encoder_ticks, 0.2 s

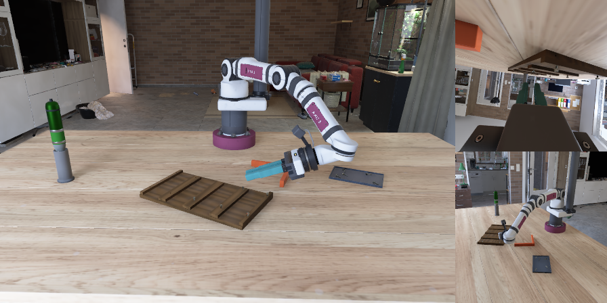R joints -31 84 44 -98 130 -90, 444 50 60, -8 -94 -34, 100 -8 -3, 12. Camera 1231 17 410, -94 -3 -34, -3 100 0
1697,3004,2548,931,3523,1028,12

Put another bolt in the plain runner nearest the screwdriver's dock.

1658,2905,2654,1037,3439,1058,22
